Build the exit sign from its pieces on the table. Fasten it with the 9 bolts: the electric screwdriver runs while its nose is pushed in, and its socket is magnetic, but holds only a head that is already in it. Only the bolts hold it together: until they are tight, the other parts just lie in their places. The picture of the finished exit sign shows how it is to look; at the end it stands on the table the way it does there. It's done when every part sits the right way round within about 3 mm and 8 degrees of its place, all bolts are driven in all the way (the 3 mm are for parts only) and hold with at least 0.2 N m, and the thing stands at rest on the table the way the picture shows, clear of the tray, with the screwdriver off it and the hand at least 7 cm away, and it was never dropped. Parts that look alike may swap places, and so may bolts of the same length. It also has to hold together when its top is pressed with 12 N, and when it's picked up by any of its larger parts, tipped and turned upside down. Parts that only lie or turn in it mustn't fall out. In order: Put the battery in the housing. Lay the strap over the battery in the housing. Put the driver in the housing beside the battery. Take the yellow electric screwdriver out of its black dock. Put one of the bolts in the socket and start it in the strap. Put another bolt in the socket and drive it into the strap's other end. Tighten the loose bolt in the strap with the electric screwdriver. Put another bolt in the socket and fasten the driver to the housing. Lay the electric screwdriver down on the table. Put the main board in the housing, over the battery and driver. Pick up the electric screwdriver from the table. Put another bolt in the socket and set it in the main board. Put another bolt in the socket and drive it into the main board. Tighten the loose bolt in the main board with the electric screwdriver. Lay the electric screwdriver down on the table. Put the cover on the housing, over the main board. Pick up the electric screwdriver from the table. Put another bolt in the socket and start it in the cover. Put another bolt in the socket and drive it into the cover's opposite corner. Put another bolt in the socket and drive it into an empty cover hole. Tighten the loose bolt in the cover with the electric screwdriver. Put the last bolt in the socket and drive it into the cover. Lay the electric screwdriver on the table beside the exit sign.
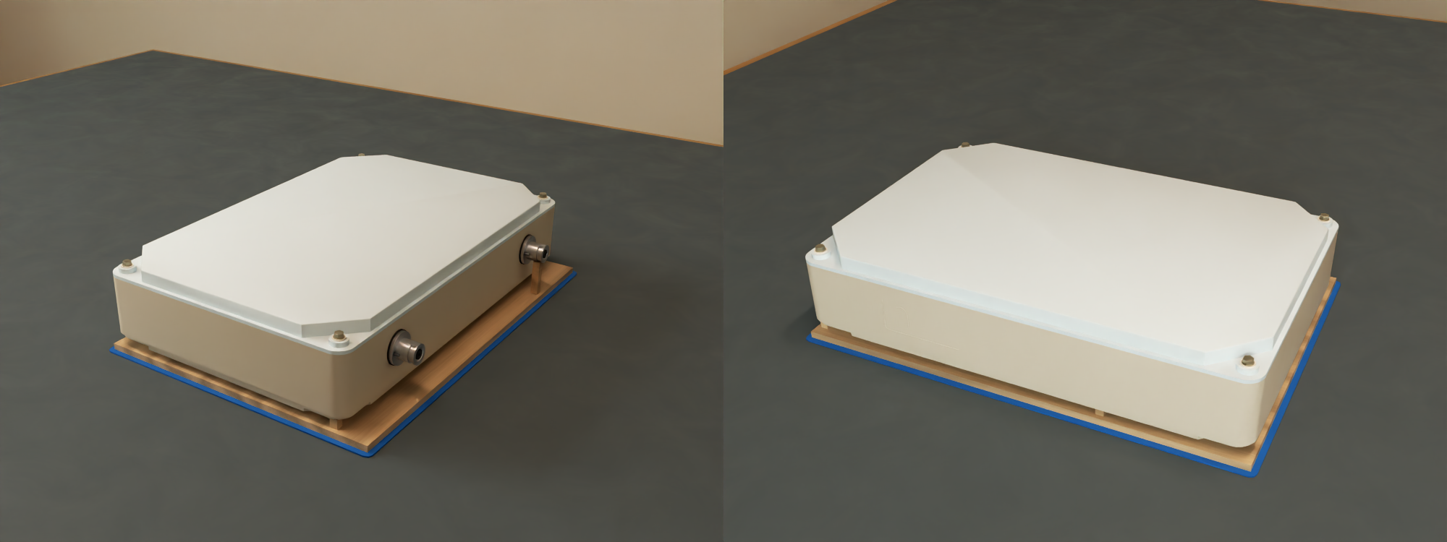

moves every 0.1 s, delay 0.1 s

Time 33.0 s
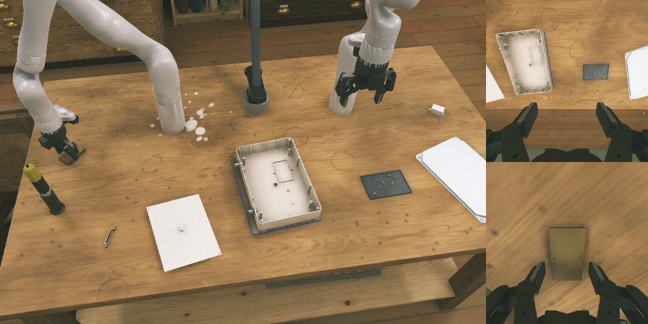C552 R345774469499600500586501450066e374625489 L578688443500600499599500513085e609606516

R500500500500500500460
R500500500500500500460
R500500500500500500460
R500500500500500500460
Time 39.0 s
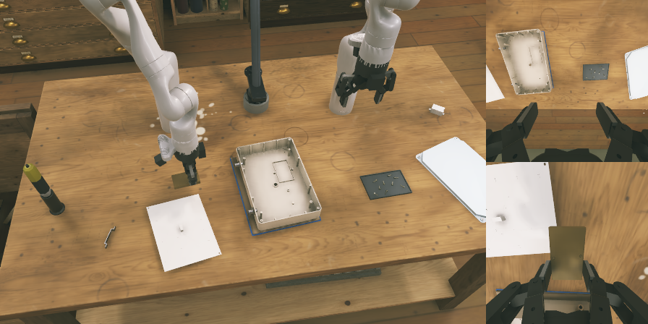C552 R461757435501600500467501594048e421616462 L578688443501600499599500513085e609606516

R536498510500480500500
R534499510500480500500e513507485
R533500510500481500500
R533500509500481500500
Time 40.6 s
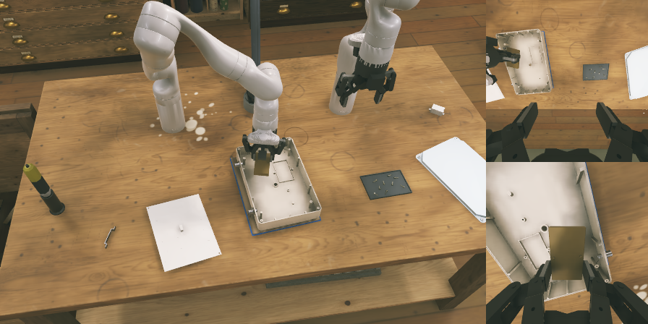C552 R519754452501600502400501506048e454631442 L578688443501600499599500513085e609606516

R532506511500482499500
R528516509499484499500
R519522506499490500500
R509520503499495500500
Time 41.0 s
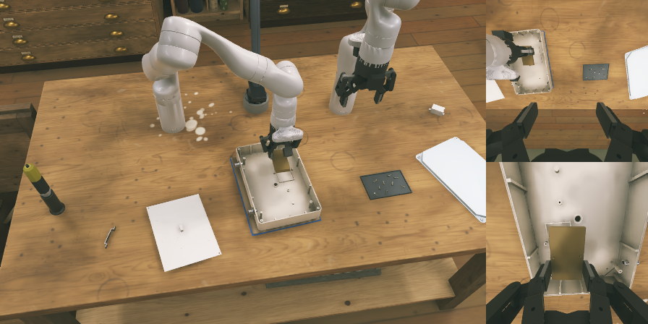C552 R532758457501600502402501480048e466639439 L578688443501600499599500513085e609606516

R502515500
R499511500
R499506500
R500503500
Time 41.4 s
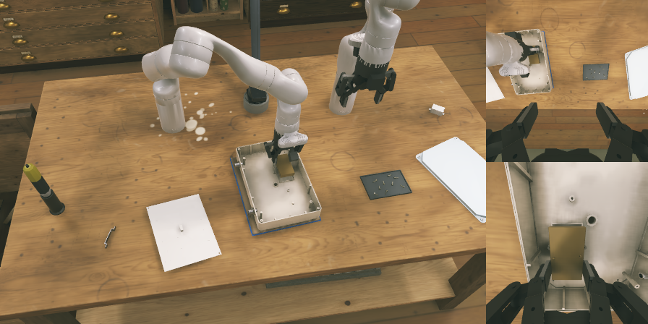C552 R534765457500600501403501475048e472643438 L578688443500600499599500513085e609606516

R500501500
hold
hold
hold
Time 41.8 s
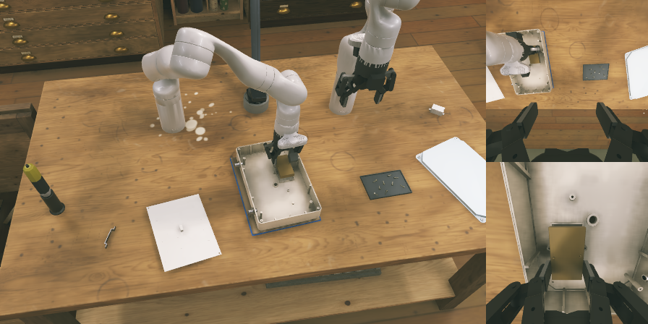C552 R534766457501600501403501475048e472643438 L578688443500600499599500513085e609606516

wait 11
R500501500
R500504500
R500507500
R500508500
R500508500500499499500
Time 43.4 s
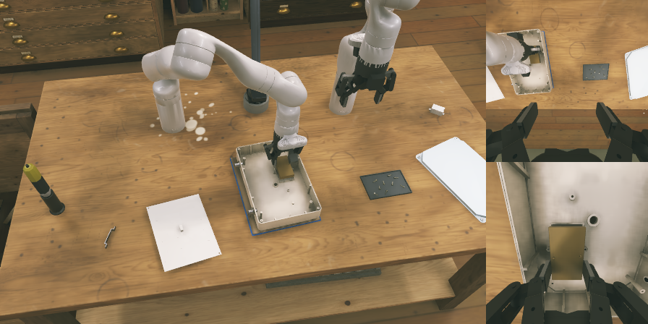C552 R534767457501600501403501476048e473644437 L578688443500600499599500513085e609606516

R500506500
R499503499
hold
R500501500499500500500
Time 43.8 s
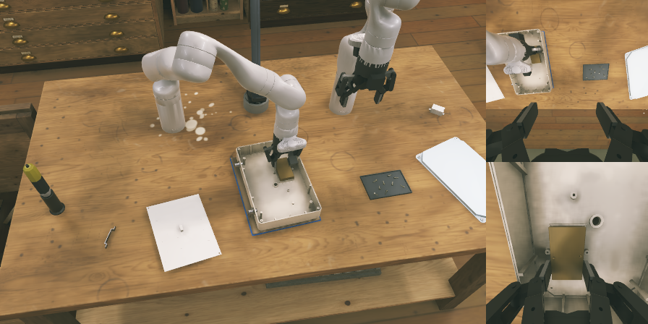C552 R534769457501600501403502475048e473645437 L578688443500600499599500513085e609606516

hold
R500499501
R499499501
R499500501
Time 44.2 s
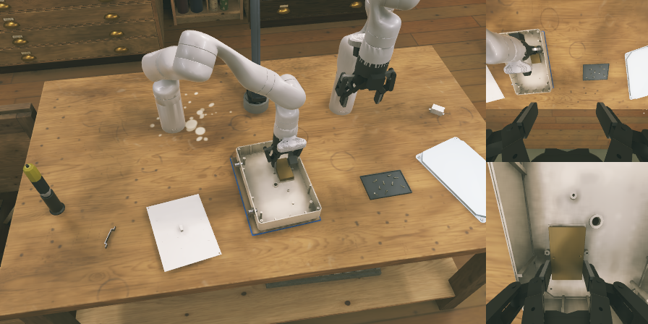C552 R534770457501600500403501475048e473645437 L578688443500600499599500513085e609606516

R499501500
hold
hold
R500501500
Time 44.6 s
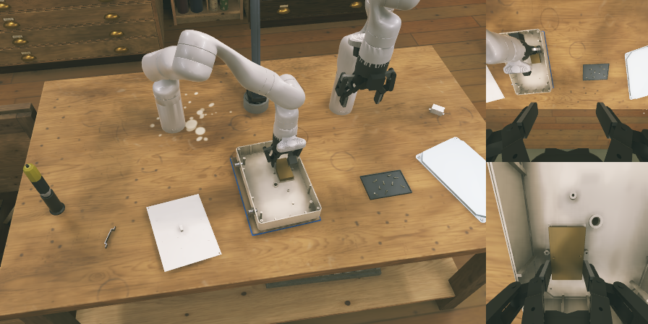C552 R534770457502600500403502475048e473645437 L578688443500600499599500513085e609606516

hold
hold
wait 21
R500501500
R500503500500500500514
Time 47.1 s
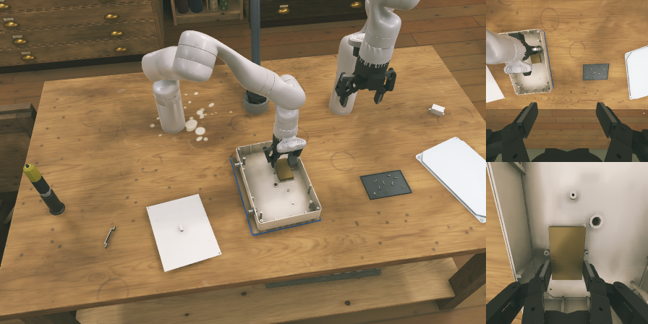C552 R534770457501600500403501475048e473645437 L578688443500600499599500513085e609606516

R500503500500500500510
hold
hold
hold
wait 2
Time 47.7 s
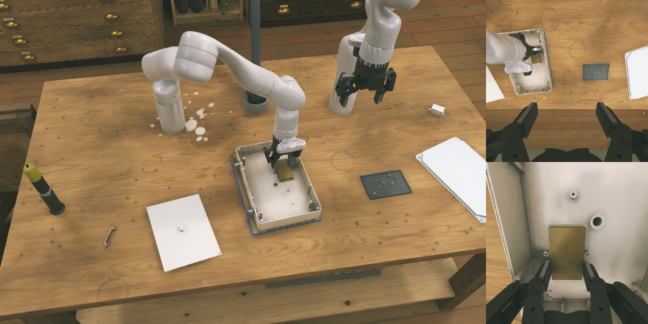C552 R534771457501600501403501475048e474645437 L578688443500600499599500513085e609606516

hold
hold
R500491500
R500479501500500500462
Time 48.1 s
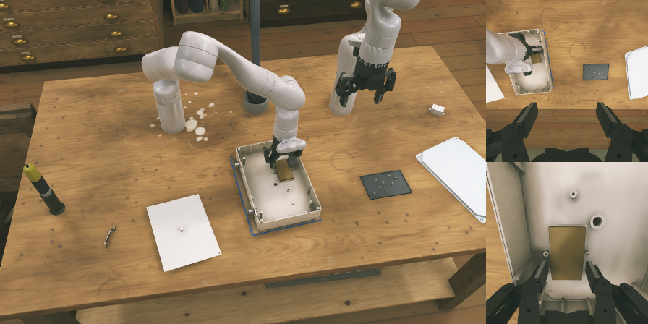C552 R534771457501600501403501475058e474645437 L578688443500600499599500513085e609606516

R499464499e482484505
R493456497501501501500
R478465488501502501500
R462484481500503500500
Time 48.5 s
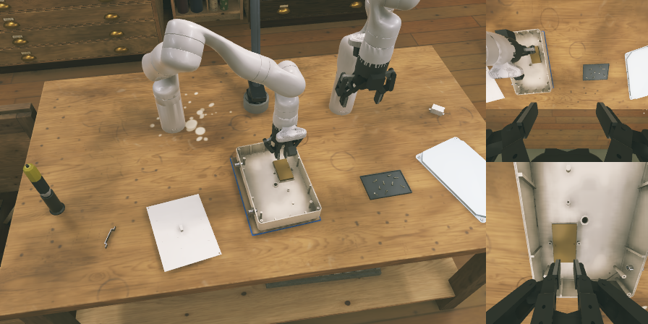C552 R532755456502600501403502476020e467639439 L578688443500600499599500513085e609606516

R452499476500505500500
R452501477501505500500
R451502478501504501500
R450502477500504501500
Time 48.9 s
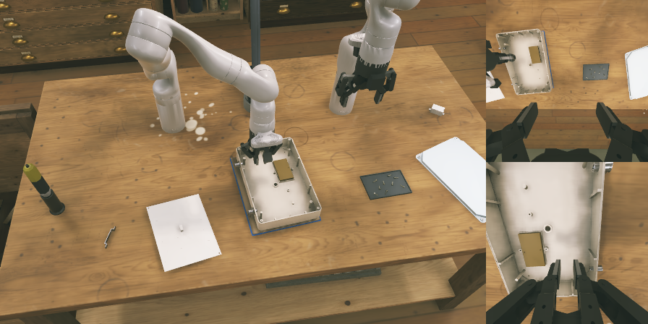C552 R512754447501600501402502482020e449633439 L578688443500600499599500513085e609606516

R449503477500504500500
R449502476500505500500e453498503
R449502477501505500500
R449502477501505501500
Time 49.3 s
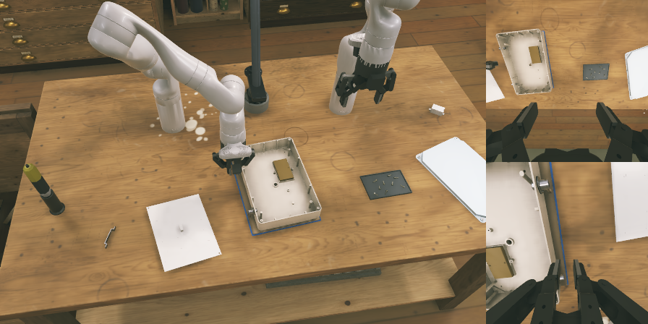C552 R491754437502600500401502488020e429630441 L578688443500600499599500513085e609606516

R449503477500504501500
R450503477500504500500
R450504477500505500500
R450504476500505500500
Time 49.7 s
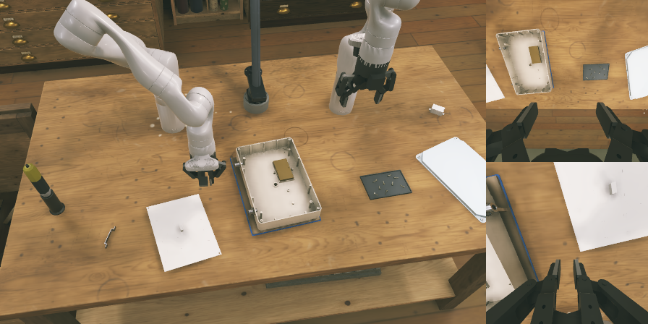C552 R469756427502600501400502494020e410630445 L578688443500600499599500513085e609606516

R449504476500504501500
R448504476500505501500
R450503476500505500500
R450502475500505500500
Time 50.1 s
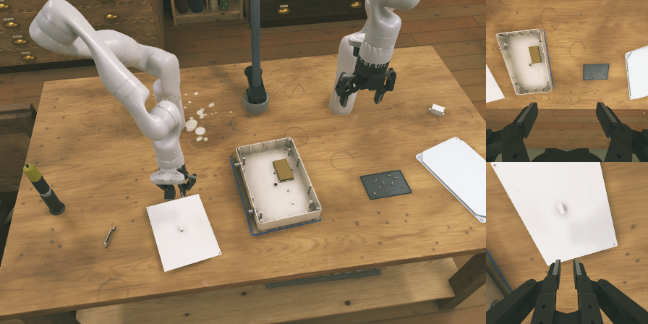C552 R448757417502600501400502501020e394633450 L578688443500600499599500513085e609606516

R450502475500504501500
R451502474500504501500
R451501475500505501500
R451502476500505500500e474515507
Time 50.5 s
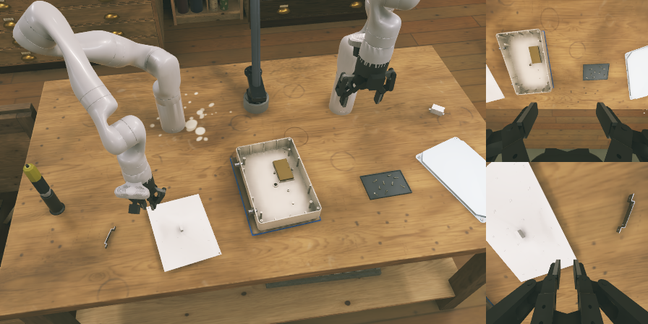C552 R426758406501600501400501507020e381637454 L578688443500600499599500513085e609606516

R452503477500504500500
R452505477500504501500
R456506476500504501500
R458509477500504501500
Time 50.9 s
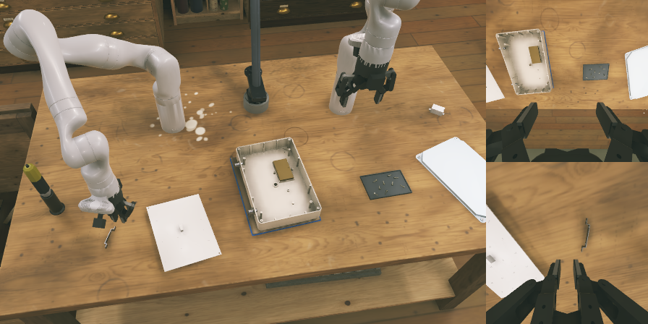C552 R406759397501600502401501514020e371644457 L578688443500600499599500513085e609606516

R472512484500503500500
R488515493
R498512499
R501505500499500501500
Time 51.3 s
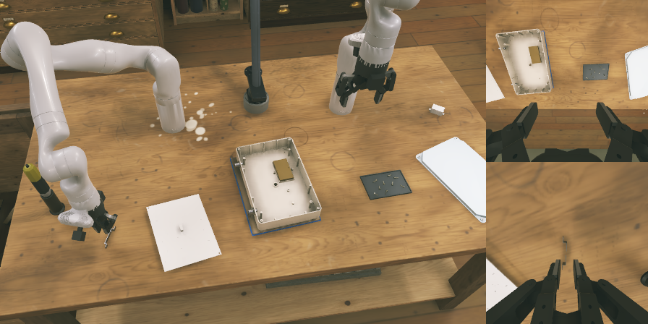C552 R396765391502600502402502517020e367651455 L578688443500600499599500513085e609606516

R501500500
hold
hold
hold
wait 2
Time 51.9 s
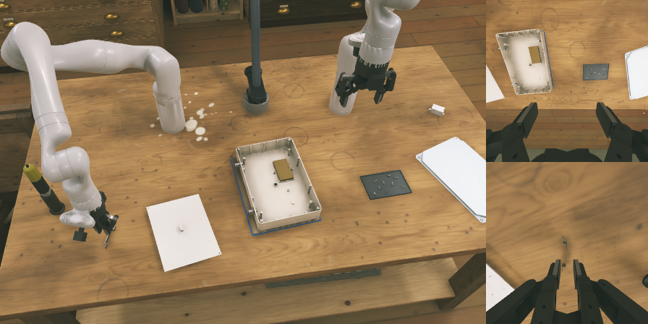C552 R396765392501600501401501517020e367651455 L578688443500600499599500513085e609606516

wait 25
R500501500
R500508498500502500500
R501516497500505500500
R502519498
R502517499500502500500
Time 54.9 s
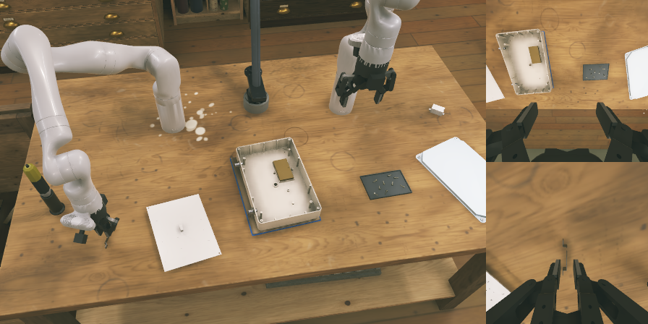C552 R396769391501600501402501521020e367652453 L578688443500600499599500513085e609606516

R501513500e497508495
R500508501
R499503500
R499503500
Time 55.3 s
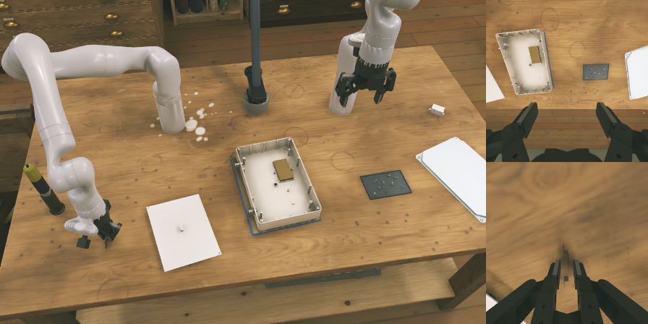C552 R397774391501600501403501522020e366655451 L578688443500600499599500513085e609606516

hold
hold
R500500500500500501480
hold
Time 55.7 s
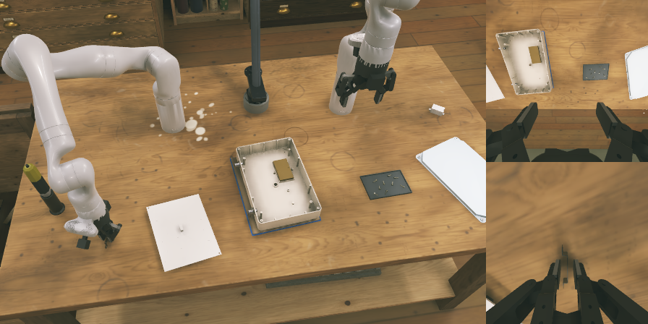C552 R396775391502600501403501522020e366656450 L578688443500600499599500513085e609606516

R501499500500500500500
hold
R500500500
hold
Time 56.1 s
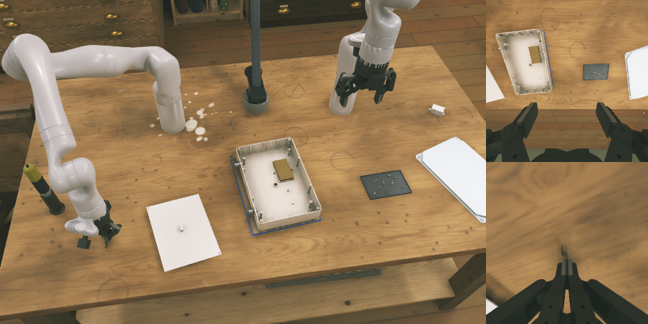C552 R397775391501600502403501522000e367656450 L578688443500600499599500513085e609606516

hold
hold
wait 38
R501496500 L499497499500499500479
R502486499500501500500 L497488498500497502500
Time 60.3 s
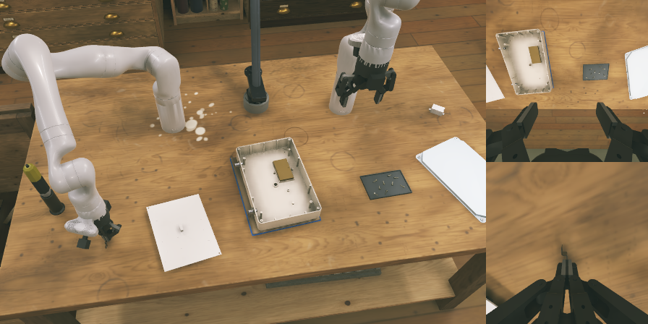C552 R397775391501600502403501522000e366656450 L578688443501600499599500514085e609606516

R506476500500504499500 L493486496500494504500
R514472503500510497500 L487496493500488506500
R522475506501515496500 L482508490500484509500
R526481507502518496500 L482514491500483510500
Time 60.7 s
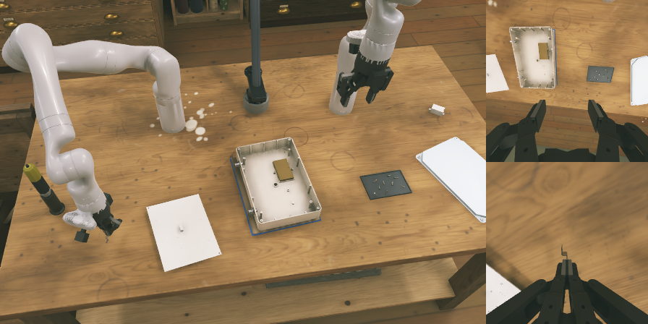C552 R401765392504600501405503532000e368650453 L574685440494600499596506526064e609606515

R528487507502519495500 L483515491500483510500
R529491507502518495500 L483515491501484510500
R529491506502518495500e508493500 L483515491502484510500
R529491506503518495500 L482516491502483510500
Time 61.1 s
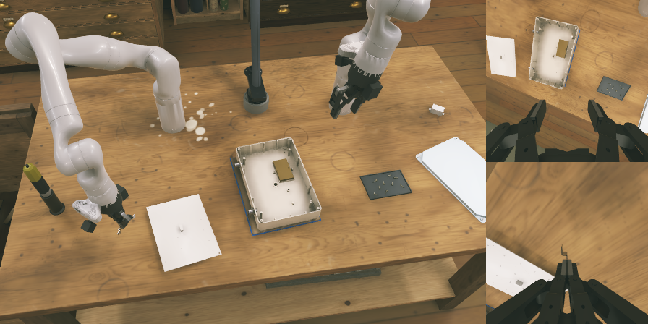C552 R413760394510599502418508557000e373644454 L566691436481598497585519549064e610606513

R529491506503519495500 L481516490503483511500
R530491506503518495500 L482516490503484511500
R528492507504518495500 L483516491504484511500
R527492506504518495500 L482514491504484511500
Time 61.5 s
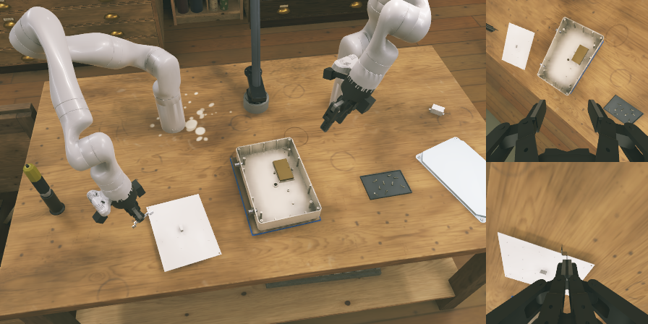C552 R426756397518598502437509577000e378640454 L559698432467594495567527569064e612607509

R528492505504518495500 L482514491505484511500
R528492506505518496500 L481515491505485511500
R528491507505518496500 L481516492506485511500
R528492507505518496500 L481516492506485511500
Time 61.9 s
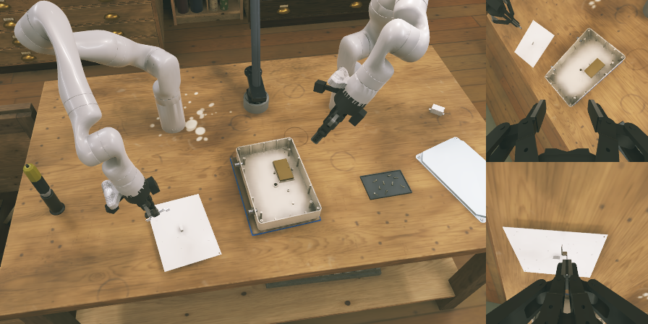C552 R438752399524597503461507592000e383636454 L551704427454589494545529584064e614609505

R527491506505518496500 L483516492507485511500
R528491507506518495500 L483515492507486511500
R528491507506518495500 L484515492508486511500
R529491506506518496500 L483514492508486511500
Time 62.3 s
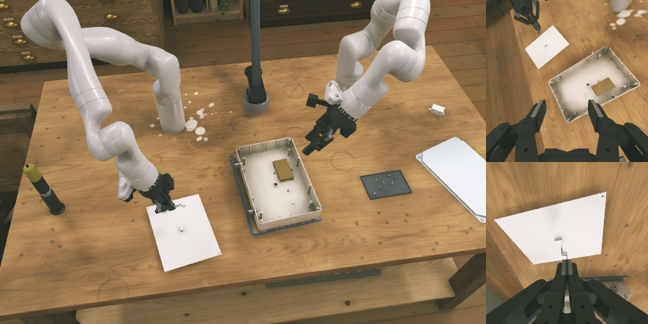C552 R450749402531595503488500599000e389633454 L544711424443582492522524594064e617611498

R528491507507517496500 L482514491509487512500
R529489507507517496500 L481514492510488512500
R529490507507517496500 L482514491510488511500
R529490505507517496500 L480514492510488511500
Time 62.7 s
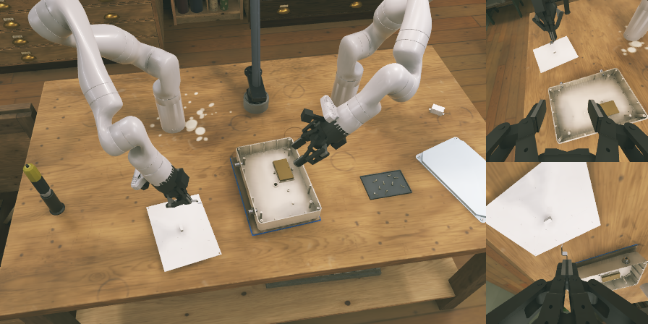C552 R462744405537593504514490599000e394629455 L536717420432572492500512599064e621616489

R526491504508517496500 L481514493508490510500
R527492505508517496500 L484512495505494506500
R529492507508517496500 L487509497502497503500
R529493508509517496500 L490506498
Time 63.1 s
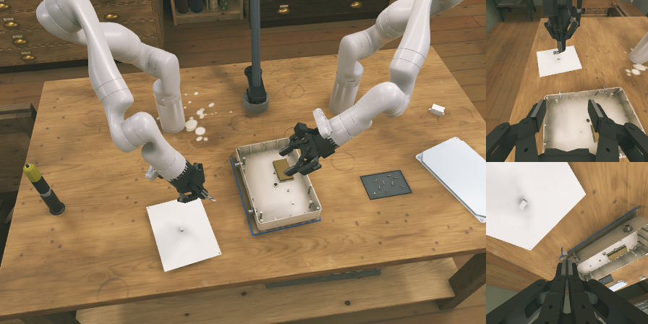C552 R474741407543590504537478590000e400627455 L529722417425566491488500599064e625622480

R529493507509517496500 L494505499500499501500
R529493507509516496500 L497502499
R529492507509516496500 L499501499
R527491506510516496500
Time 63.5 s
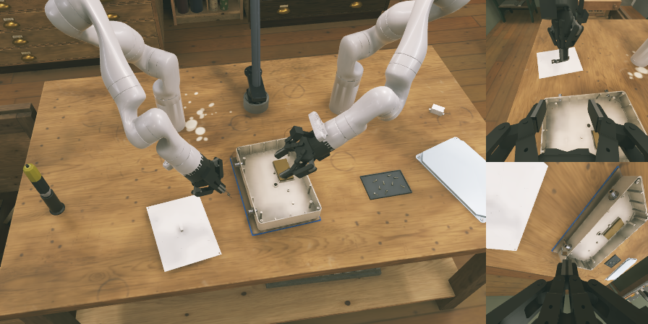C552 R486738410549587505556464574000e406625454 L527724417424565490487500599064e625624477

R526490507511516496500
R528490507510515497500
R528491507510515497500e509498499
R529491507511515496500
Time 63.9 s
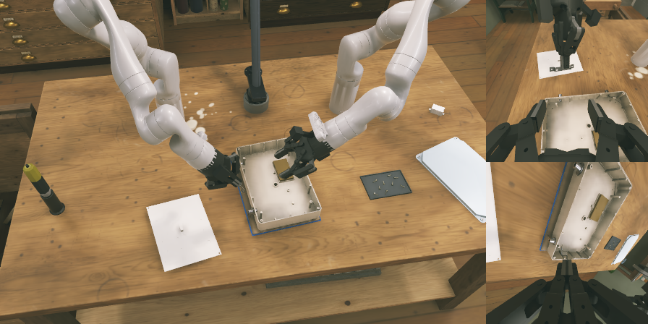C552 R498734412555584506569451553000e411623454 L527724417424565490487500599064e625624477

R529491505511516496500
R529492505511515497500
R525493504511514497500
R520494504509511497500
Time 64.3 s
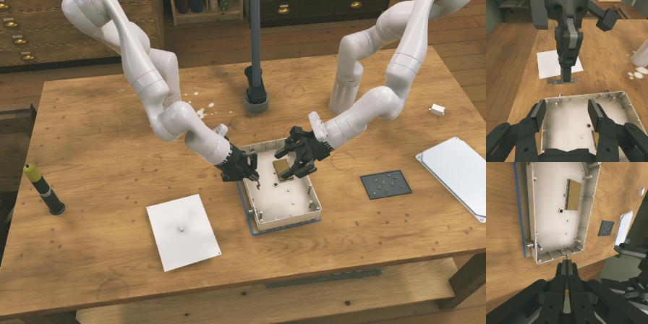C552 R510730414560580507576441527000e416622453 L527724417424565490487500599064e625624477

R516494503506507498500
R511495502504505499500
R506497501503503499500
R503499501502502499500
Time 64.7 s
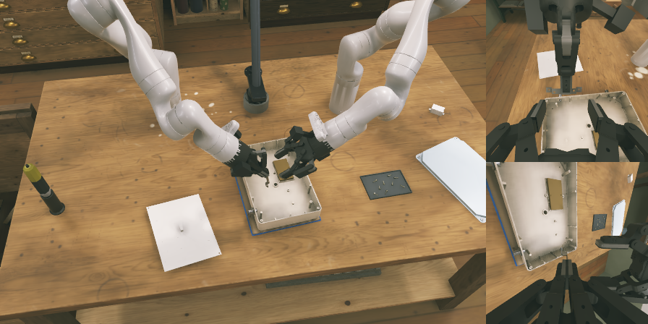C552 R516728415562578507577437513000e419622453 L527724417424565490487500599064e625624477

hold
hold
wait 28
L499501500
L493505498
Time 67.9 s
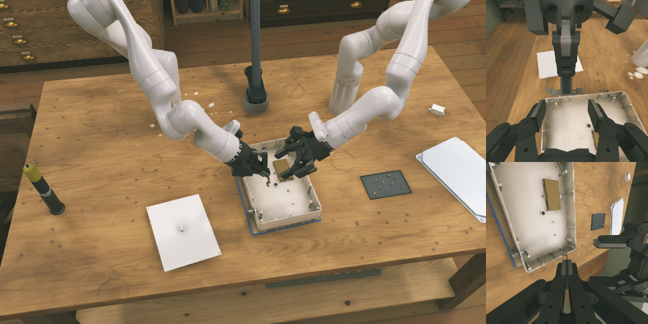C552 R516728416563577507576436512000e419622453 L527724417424565490487500599064e625624477

L487511496
L485513495
L488511495
L490508497
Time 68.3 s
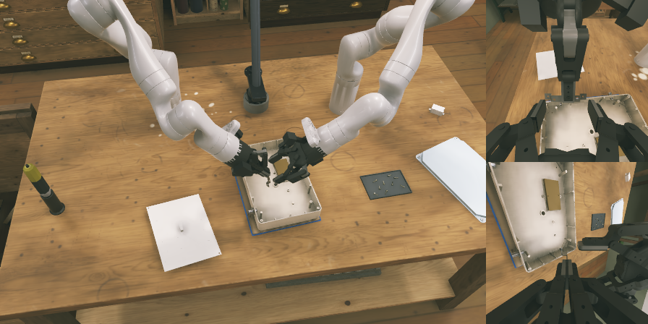C552 R517728416563577507576436512000e419622453 L522728415424565490487500599064e623627472

L493506499
L496504499
L498502500
L498500500
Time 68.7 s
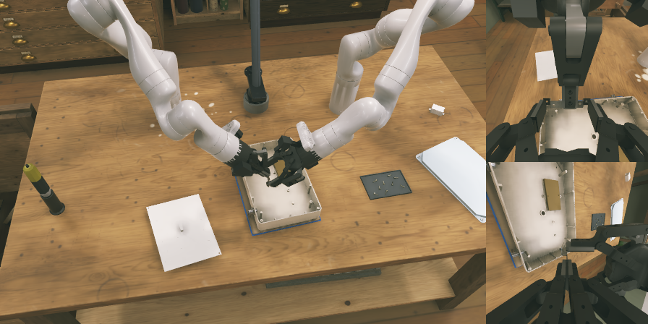C552 R516728416563577507576436512000e419622453 L519731414424565490487500599064e622629469

hold
hold
L501500500500500500460
L501500500500500500460
L500500500500500500460
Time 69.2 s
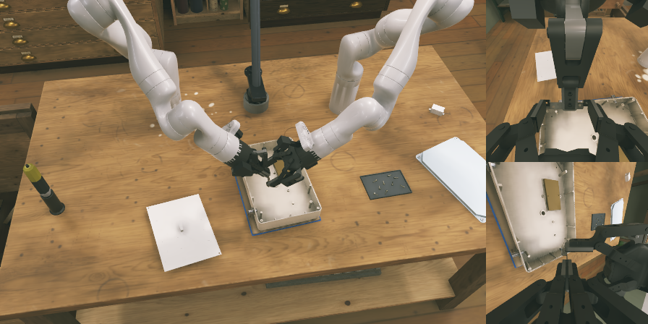C552 R516728416563577507576436512000e419622453 L519731414424565490487500599064e622629469

hold
L500500501500501500490
L499500501500501500490
L499500501500500500490
